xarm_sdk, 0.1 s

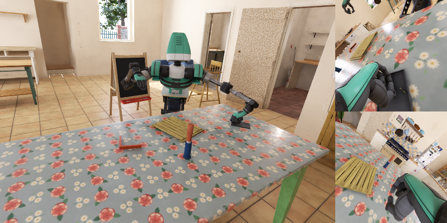R 552 -241 1009, 21 15 -97, 79 55 25, 1, tips 18 35 106, 18 59 108, 6 44 74, -10 40 66, -21 39 59. L 478 521 758, 0 0 -100, -1 100 0, 0, tips 18 -40 105, 20 -54 106, 6 -45 63, -10 -43 56, -22 -42 51. Base. Camera 1931 0 1424, -92 -3 -38, -6 100 6
right.set_servo_cartesian([552.1, -240.8, 1008.8, 165.4, -0.1, 124.8])
right.set_gripper_position(13)
right.move_thumb(17.8, 34.9, 106.2)
right.move_index(18.2, 59.1, 108.2)
right.move_middle(6.3, 43.7, 74.2)
right.move_ring(-9.6, 40.0, 66.0)
right.move_little(-20.9, 38.9, 59.4)
left.set_servo_cartesian([478.5, 520.9, 757.7, -180.0, 0.0, -179.7])
left.set_gripper_position(0)
left.move_thumb(18.0, -40.5, 104.6)
left.move_index(19.5, -53.7, 106.3)
left.move_middle(6.4, -44.9, 63.1)
left.move_ring(-10.4, -42.8, 56.4)
left.move_little(-21.9, -42.0, 50.9)
base.move(0.0, 0.0, 0.0)

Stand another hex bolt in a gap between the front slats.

right.set_servo_cartesian([552.2, -240.6, 1008.8, 165.4, -0.1, 124.8])
right.set_gripper_position(14)
right.move_thumb(17.7, 34.2, 106.3)
right.move_index(18.2, 59.0, 108.1)
right.move_middle(6.0, 43.7, 73.8)
right.move_ring(-9.7, 40.6, 65.2)
right.move_little(-20.8, 38.9, 59.4)
left.set_servo_cartesian([478.0, 521.2, 756.5, -180.0, 0.0, -179.7])
left.move_thumb(18.6, -43.8, 102.7)
left.move_index(20.1, -49.7, 104.4)
left.move_middle(6.4, -44.9, 63.0)
left.move_ring(-10.5, -42.9, 55.9)
left.move_little(-21.3, -41.6, 51.0)
